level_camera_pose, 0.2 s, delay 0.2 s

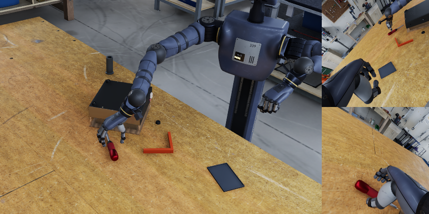R -133 1082 1357, 1 100 -4, -96 0 -29, 61, tips 15 9 124, 21 85 125, 4 85 125, -13 86 122, -28 88 109. L 479 873 1330, 0 100 0, 90 0 43, 2, tips 18 -34 106, 18 -60 108, 7 -43 75, -10 -40 66, -21 -39 59. Base. Camera 1152, 4 55 84, 100 -6 0
R467771589501600496404500471061t500500500i500500500m500500500r500500500l500500500 L620718582500600500590500543002t500500500i500500500m500500500r500500500l500500500 B500500500

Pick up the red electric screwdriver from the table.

R467779589501600496405500470061 Lr499500499l500500499
